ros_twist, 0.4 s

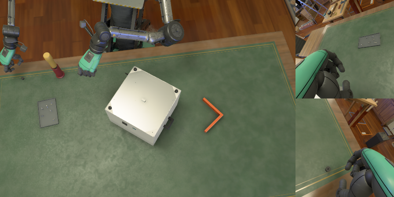R 515 -439 68, -1 4 -100, 87 -49 -3, 12, tips 18 28 106, 17 66 107, 7 43 74, -10 41 66, -21 39 60. L 538 18 264, -1 0 -100, -86 50 0, 10, tips 17 -29 106, 18 -65 108, 7 -43 74, -10 -40 66, -21 -39 59. Base. Camera 1001 383 1296, -35 -8 -93, -22 98 0

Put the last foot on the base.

right_twist: {linear: {x: 0.000, y: -0.009, z: -0.022}, angular: {x: -0.07, y: 0.00, z: 0.00}}
right_gripper: {position: 0.012}
right_thumb: {thumb_x: 0.000, thumb_y: 0.000, thumb_z: 0.000}
right_index: {index_x: 0.000, index_y: 0.000, index_z: 0.000}
right_middle: {middle_x: 0.000, middle_y: 0.000, middle_z: 0.000}
right_ring: {ring_x: 0.000, ring_y: 0.000, ring_z: 0.000}
right_little: {little_x: 0.000, little_y: 0.000, little_z: 0.000}
left_twist: {linear: {x: 0.000, y: 0.000, z: 0.000}, angular: {x: 0.00, y: 0.00, z: 0.00}}
left_gripper: {position: 0.010}
left_thumb: {thumb_x: 0.000, thumb_y: 0.000, thumb_z: 0.000}
left_index: {index_x: 0.000, index_y: 0.000, index_z: 0.000}
left_middle: {middle_x: 0.000, middle_y: 0.000, middle_z: 0.000}
left_ring: {ring_x: 0.000, ring_y: 0.000, ring_z: 0.000}
left_little: {little_x: 0.000, little_y: 0.000, little_z: 0.000}
cmd_vel: {linear: {x: 0.000, y: 0.000}, angular: {z: 0.000}}
